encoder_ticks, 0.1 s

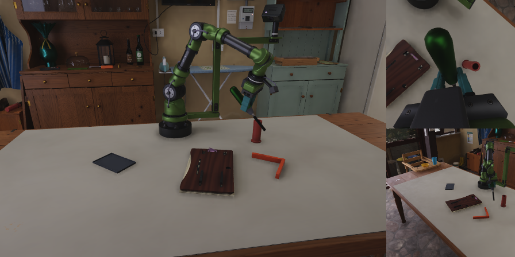R joints -51 23 -9 90 -21 106 142, 242 286 197, -34 -10 -93, -67 72 17, 32. Camera 1257 -93 507, -92 14 -36, 15 99 0
1469,2306,1947,3068,1811,3251,3662,32

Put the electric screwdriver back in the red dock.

1447,2331,1943,3016,1791,3340,3733,0
